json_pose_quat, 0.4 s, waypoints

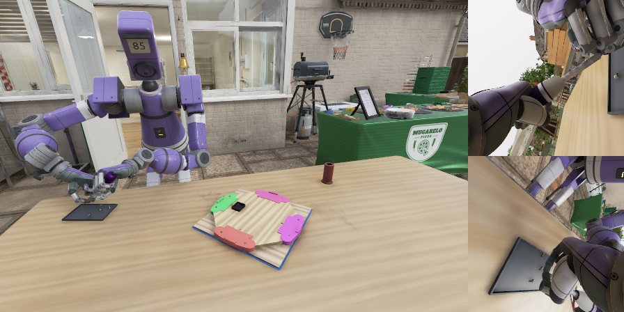R 457 -219 40, 64 32 -70, -68 66 -32, 0, tips 18 38 106, 20 51 108, 6 44 66, -10 42 59. L 560 -125 105, 84 -4 -54, -33 76 -56, 0, tips 35 -63 102, 20 -36 70, 6 -35 69, -9 -32 63. Base. Camera 1214 188 464, -92 17 -36, 19 98 -3
{"right": {"position": [0.457, -0.219, 0.040], "rotation": [0.390, -0.412, 0.824, 0.000], "gripper": 0.000, "thumb": [0.018, 0.038, 0.106], "index": [0.020, 0.051, 0.108], "middle": [0.006, 0.044, 0.066], "ring": [-0.010, 0.042, 0.059]}, "left": {"position": [0.560, -0.125, 0.105], "rotation": [0.445, -0.297, 0.825, -0.182], "gripper": 0.000, "thumb": [0.035, -0.063, 0.102], "index": [0.020, -0.036, 0.070], "middle": [0.006, -0.035, 0.069], "ring": [-0.009, -0.032, 0.063]}, "base": [0.000, 0.000, 0.000]}

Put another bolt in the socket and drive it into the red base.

{"right": {"position": [0.457, -0.218, 0.042], "thumb": [0.018, 0.040, 0.105], "index": [0.020, 0.048, 0.106], "middle": [0.006, 0.045, 0.066]}, "left": {"rotation": [0.443, -0.298, 0.826, -0.182], "thumb": [0.034, -0.065, 0.101], "index": [0.021, -0.044, 0.058], "middle": [0.006, -0.045, 0.057], "ring": [-0.010, -0.043, 0.054]}}
